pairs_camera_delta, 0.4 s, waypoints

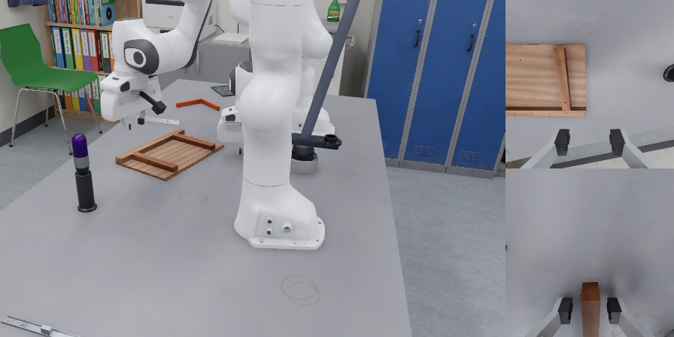R -18 -60 1524, -4 90 44, 100 0 8, 38. L -334 -128 1301, -6 89 44, -50 36 -79, 45. Camera 632, 5 -90 -44

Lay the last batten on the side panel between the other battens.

R: rotation rx=-0.3 ry=-0.4 rz=+0.8 grip=-38 | L: position x=+0 y=+0 z=+0 rotation rx=-0.2 ry=+0.1 rz=-0.5
